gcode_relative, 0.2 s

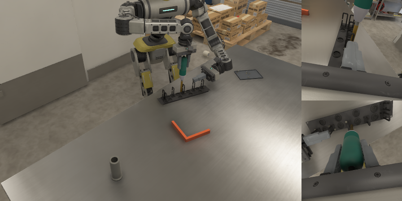R 447 -77 940, 1 1 -100, 0 -100 -1, 36. L 454 4 836, 1 -98 -22, -100 -1 -1, 0. Base. Camera 1400 -678 1590, -72 32 -62, 40 92 0

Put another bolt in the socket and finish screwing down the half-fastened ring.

T1 G91 G1 X0.8 Y-0.4 Z-2.4 A0.0 B0.0 C0.0 S26.1
T2 G91 G1 X0.0 Y0.0 Z0.0 A0.0 B0.0 C0.0 S0.2
